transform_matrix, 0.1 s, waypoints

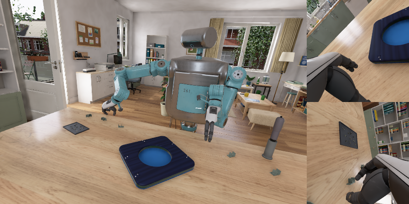R 328 -514 90, -50 -13 -86, 26 -96 0, 20, tips 15 22 124, 15 72 125, 6 43 74. L 402 107 133, -7 0 -100, -100 0 7, 96, tips 15 12 123, 21 -106 124, 4 -106 125. Base. Camera 1147 34 497, -91 -28 -30, -31 95 7
right matrix: 0.828 0.263 -0.495 0.328 0.228 -0.965 -0.131 -0.514 -0.512 -0.005 -0.859 0.090; gripper: 0.020; thumb: 0.015 0.022 0.124; index: 0.015 0.072 0.125; middle: 0.006 0.043 0.074
left matrix: 0.002 -0.997 -0.073 0.402 -1.000 -0.003 0.004 0.107 -0.004 0.073 -0.997 0.133; gripper: 0.096; thumb: 0.015 0.012 0.123; index: 0.021 -0.106 0.124; middle: 0.004 -0.106 0.125
base: 0.000 0.000 0.000

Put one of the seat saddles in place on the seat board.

right matrix: 0.760 -0.120 -0.638 0.299 -0.089 -0.993 0.081 -0.580 -0.644 -0.005 -0.765 0.081; gripper: 0.021; thumb: 0.015 0.021 0.124
left matrix: -0.002 -0.998 -0.066 0.402 -1.000 0.002 0.003 0.107 -0.003 0.066 -0.998 0.133
